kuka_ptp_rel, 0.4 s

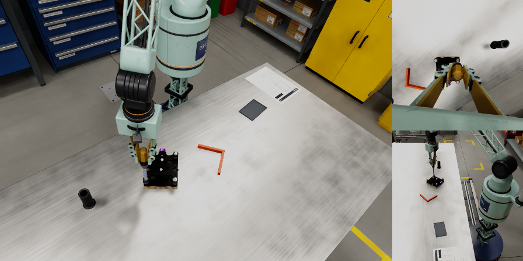R joints 69 51 99 0 30 -3, 318 -753 220, 0 0 -100, -91 -41 0, 32. Torso joints 303. Base. Camera 683 -1148 1011, -26 59 -76, 86 51 9

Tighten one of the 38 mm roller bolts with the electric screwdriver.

PTP_REL {A1 0.00, A2 0.28, A3 0.00, A4 0.00, A5 -0.29, A6 0.00}
GRIP(0.0)
